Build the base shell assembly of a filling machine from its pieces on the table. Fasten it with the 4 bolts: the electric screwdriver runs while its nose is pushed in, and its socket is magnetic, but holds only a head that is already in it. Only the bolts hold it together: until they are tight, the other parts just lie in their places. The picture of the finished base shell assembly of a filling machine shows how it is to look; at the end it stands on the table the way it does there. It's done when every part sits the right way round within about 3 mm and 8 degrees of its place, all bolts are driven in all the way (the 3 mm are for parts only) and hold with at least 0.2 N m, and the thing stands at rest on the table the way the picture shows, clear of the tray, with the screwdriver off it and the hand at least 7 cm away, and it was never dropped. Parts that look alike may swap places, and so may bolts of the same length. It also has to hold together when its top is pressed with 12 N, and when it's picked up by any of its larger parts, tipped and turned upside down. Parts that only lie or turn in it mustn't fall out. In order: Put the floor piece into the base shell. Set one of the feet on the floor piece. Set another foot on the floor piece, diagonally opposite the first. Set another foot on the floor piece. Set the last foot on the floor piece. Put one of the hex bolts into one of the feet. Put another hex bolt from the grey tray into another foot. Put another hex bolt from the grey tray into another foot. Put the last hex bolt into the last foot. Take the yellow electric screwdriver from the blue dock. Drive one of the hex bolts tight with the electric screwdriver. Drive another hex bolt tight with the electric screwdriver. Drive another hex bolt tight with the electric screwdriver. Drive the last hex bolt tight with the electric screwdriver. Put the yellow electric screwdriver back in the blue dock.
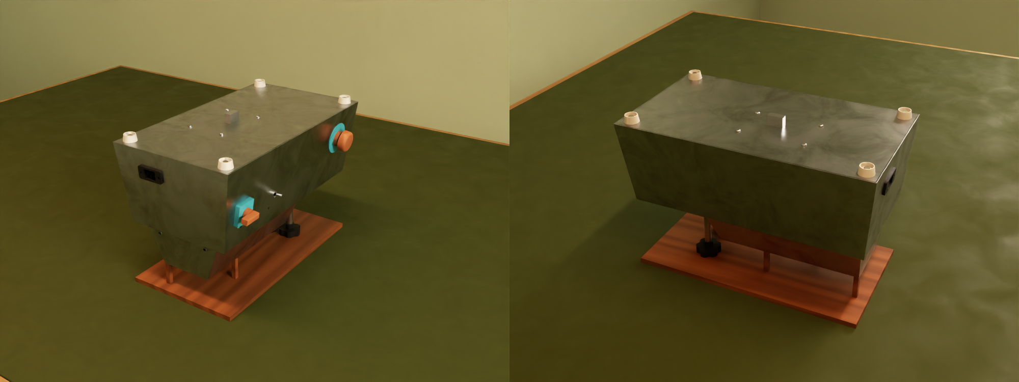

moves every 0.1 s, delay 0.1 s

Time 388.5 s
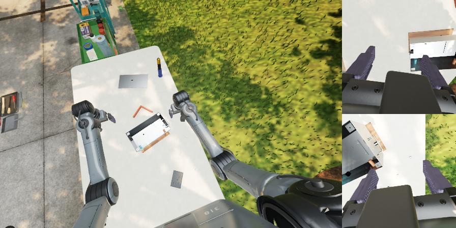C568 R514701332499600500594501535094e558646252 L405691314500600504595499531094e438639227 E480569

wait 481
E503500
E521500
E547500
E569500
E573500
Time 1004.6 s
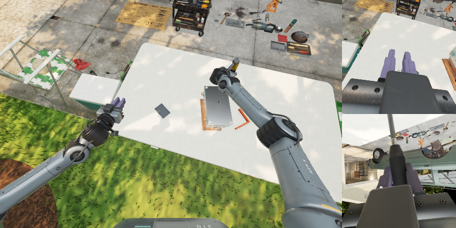C569 R596666380566554553431513572030e590609271 L440644327518539590598501480018e364609212 E500569

R508499493505500506500
R505499495
R502500498501500501500
hold
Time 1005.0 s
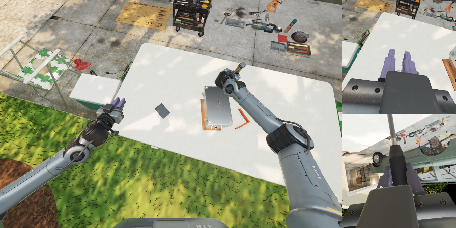C569 R599666377562555557431502572030e598610267 L440644327518539590598501480018e364609212 E500569

hold
hold
hold
hold
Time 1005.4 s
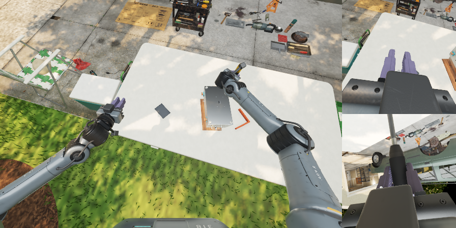C569 R599666377561554557431502572030e598611266 L440644327518539590598501480018e364609212 E500569

hold
hold
hold
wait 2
R500502500
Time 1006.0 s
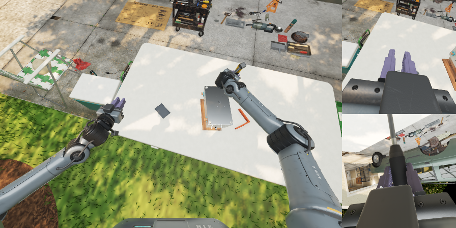C569 R599666377561554557431502572030e598610266 L440644327518539590598501480018e364609212 E500569

R500505500
R500507499
R500507499
hold
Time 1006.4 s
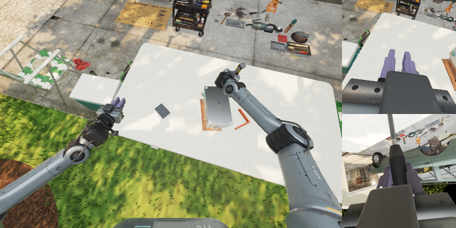C569 R599667378561555557431502572030e597611267 L440644327518539590598501480018e364609212 E500569

R500505499
R500506498
hold
hold
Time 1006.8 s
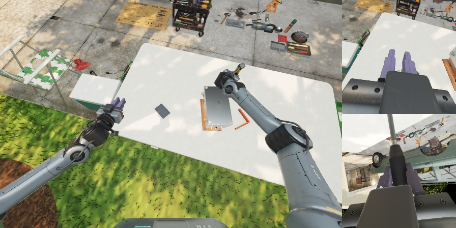C569 R599668378561555557431502572030e597611267 L440644327518539590598501480018e364609212 E500569

R500505499
hold
hold
R500505498
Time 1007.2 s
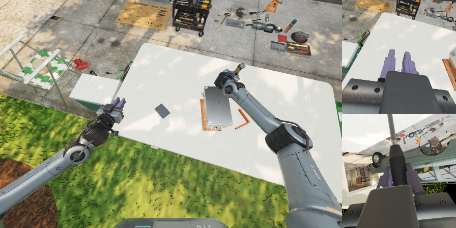C569 R599668378562554557431502572030e597611267 L440644327518539590598501480018e364609212 E500569

hold
R501506499
R502506500
hold
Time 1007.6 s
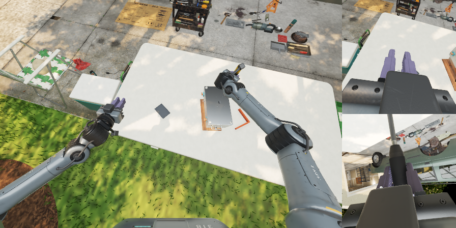C569 R599668377561554557431502572030e597611267 L440644327518539590598501480018e364609212 E500569

hold
hold
R500505498
hold
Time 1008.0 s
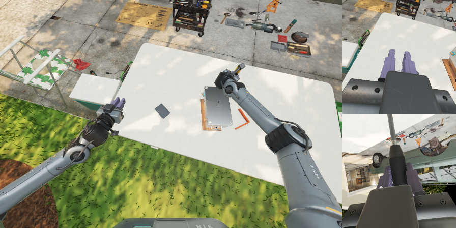C569 R599668378561555557431502572030e597611267 L440644327518539590598501480018e364609212 E500569

hold
R500505499
hold
R500505499
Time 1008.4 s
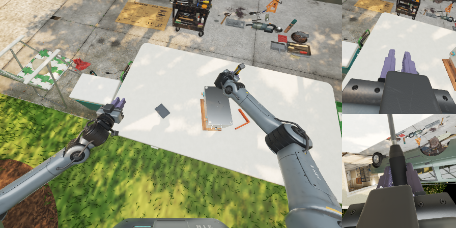C569 R599668378561555557431502572030e597611267 L440644327518539590598501480018e364609212 E500569

hold
hold
R500506498
hold
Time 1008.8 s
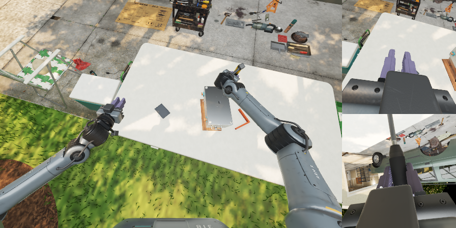C569 R599669378562555557431502572030e597611267 L440644327518539590598501480018e364609212 E500569

hold
hold
hold
hold
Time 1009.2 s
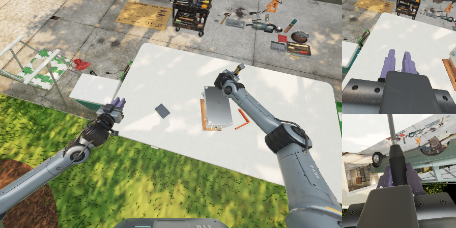C569 R598669377562554557431502572030e597611267 L440644327518539590598501480018e364609212 E500569

R500506499
hold
hold
hold
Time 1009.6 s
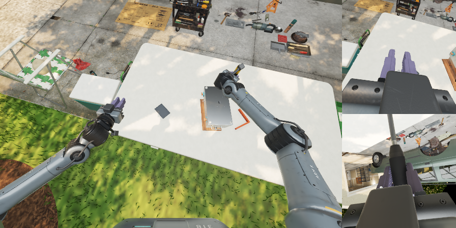C569 R598669378562554557431502572030e596611267 L440644327518539590598501480018e364609212 E500569

hold
hold
R501506498
hold
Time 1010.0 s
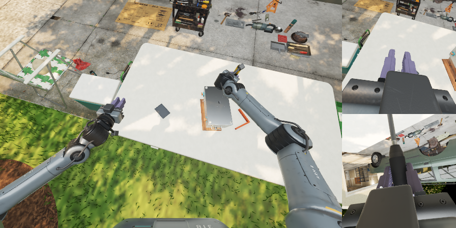C569 R598669378561554558430502572030e597611267 L440644327518539590598501480018e364609212 E500569

hold
hold
hold
Re501484511
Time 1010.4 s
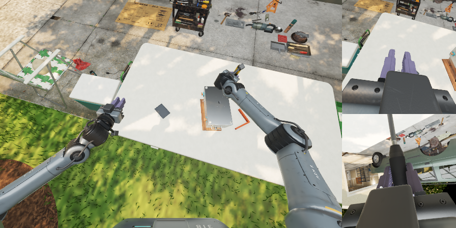C569 R599669377562554557431502572030e597611267 L440644327518539590598501480018e364609212 E500569

hold
hold
hold
hold
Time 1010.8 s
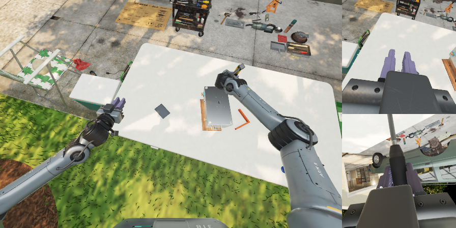C569 R599669377562555557431502572030e597607269 L440644327518539590598501480018e364609212 E500569

R500506499
hold
hold
hold
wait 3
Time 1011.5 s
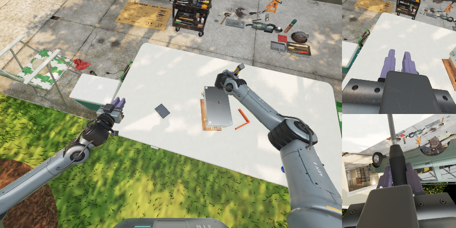C569 R599669378562554557431502573030e597607269 L440643327518539590598501480018e364609212 E500569

hold
hold
hold
hold
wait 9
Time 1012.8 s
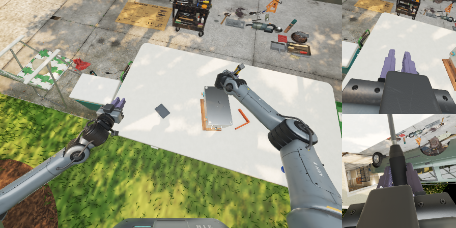C569 R599669378562554557431502573030e597607269 L440643327518539590598501480018e364609212 E500569

hold
hold
hold
hold
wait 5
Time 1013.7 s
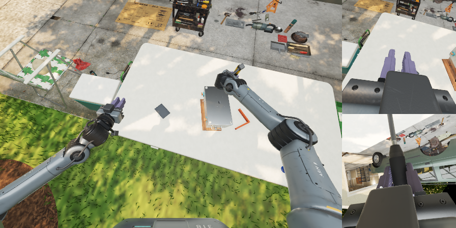C569 R599669378562554557431502573030e597607269 L440643327518539590598501480018e364609212 E500569

hold
hold
hold
hold
hold
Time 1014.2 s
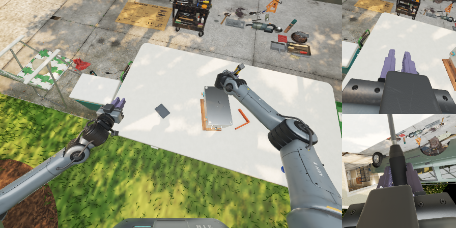C569 R599669378562554557431502572030e597607269 L440643327518539590598501480018e364609212 E500569

hold
hold
hold
hold
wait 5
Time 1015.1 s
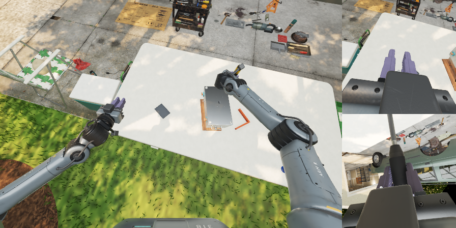C569 R599669378562554557431502572030e597607269 L440643327518539590598501480018e364609212 E500569

hold
hold
hold
hold
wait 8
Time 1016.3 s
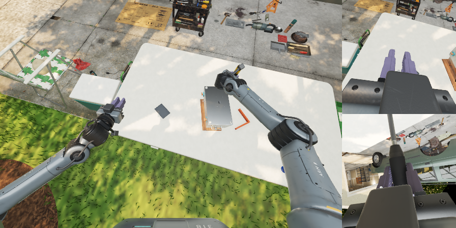C569 R599669378562554557431502572030e597607269 L440643327518539590598501480018e364609212 E500569

hold
hold
hold
hold
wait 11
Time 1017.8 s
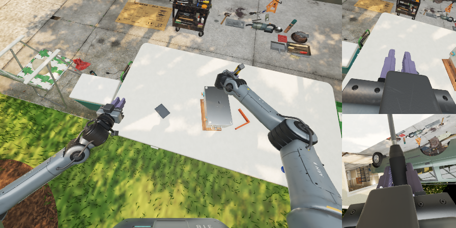C569 R599669378562554557431502572030e597607269 L440643327518539590598501480018e364609212 E500569

hold
hold
hold
hold
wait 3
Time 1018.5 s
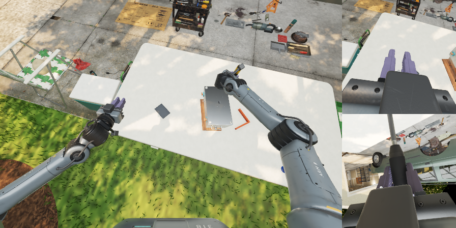C569 R599669378562554557431502572030e597607269 L440643327518539590598501480018e364609212 E500569

hold
hold
hold
hold
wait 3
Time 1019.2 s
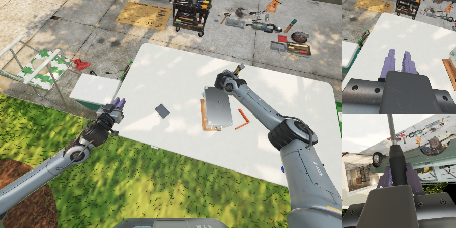C569 R599669378562554557431502572030e597607269 L440643327518539590598501480018e364609212 E500569

hold
hold
hold
hold
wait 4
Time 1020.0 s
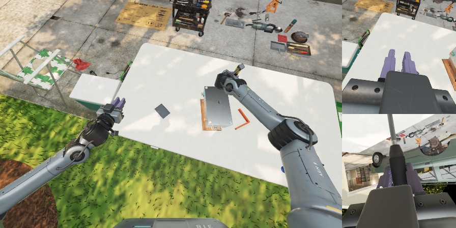C569 R599669378562554557431502572030e597607269 L440643327518539590598501480018e364609212 E500569

hold
hold
hold
hold
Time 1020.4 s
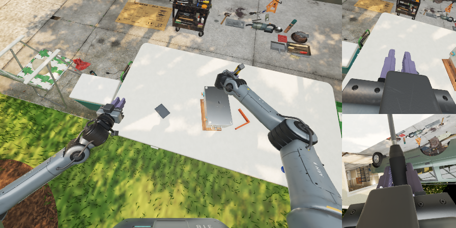C569 R599669378562554557431502573030e597607269 L440643327518539590598501480018e364609212 E500569

hold
hold
hold
hold
hold
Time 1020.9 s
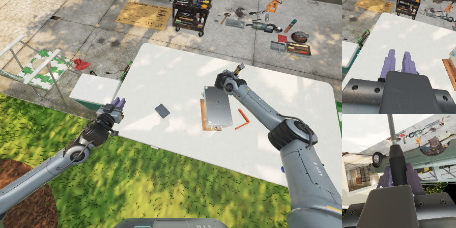C569 R599669378562554557431502573030e597607269 L440643327518539590598501480018e364609212 E500569

hold
hold
hold
hold
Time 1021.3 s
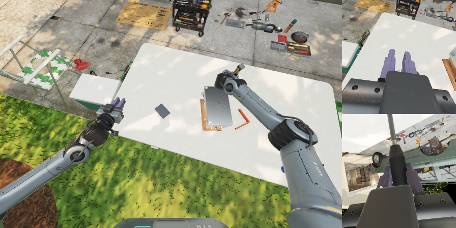C569 R599669378562554557431502573030e597607269 L440643327518539590598501480018e364609212 E500569

hold
hold
hold
hold
hold
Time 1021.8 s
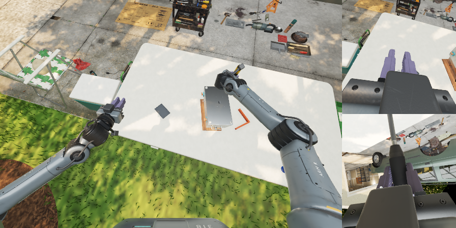C569 R599669378562554557431502572030e597607269 L440643327518539590598501480018e364609212 E500569

hold
hold
hold
hold
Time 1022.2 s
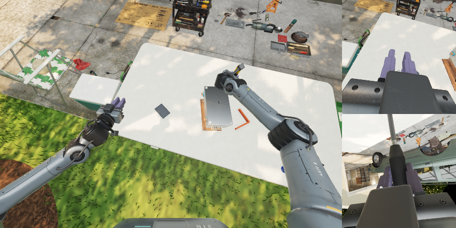C569 R599669378562554557431502572030e597607269 L440643327518539590598501480018e364609212 E500569

hold
hold
hold
hold
hold
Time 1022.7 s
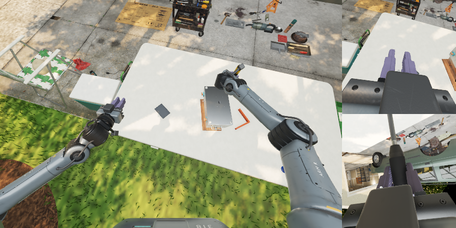C569 R599669378562554557431502572030e597607269 L440643327518539590598501480018e364609212 E500569

hold
hold
hold
hold
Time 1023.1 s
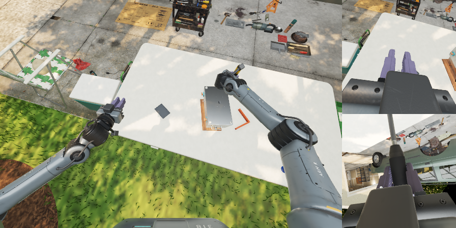C569 R599669378562554557431502572030e597607269 L440643327518539590598501480018e364609212 E500569

hold
hold
hold
hold
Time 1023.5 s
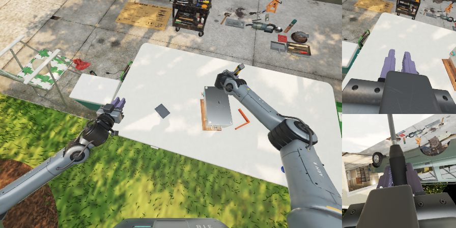C569 R599669378562554557431502572030e597607269 L440643327518539590598501480018e364609212 E500569

hold
hold
hold
hold
hold
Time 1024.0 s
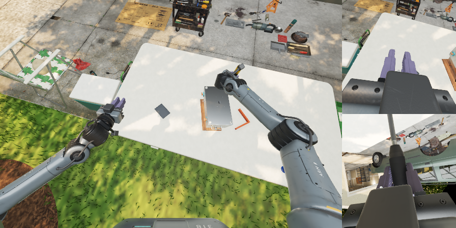C569 R599669378562554557431502572030e597607269 L440643327518539590598501480018e364609212 E500569

hold
hold
hold
hold
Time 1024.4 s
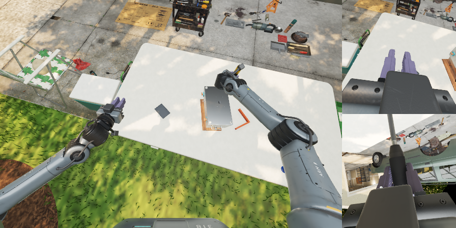C569 R599669378562554557431502572030e597607269 L440643327518539590598501480018e364609212 E500569

hold
hold
hold
hold
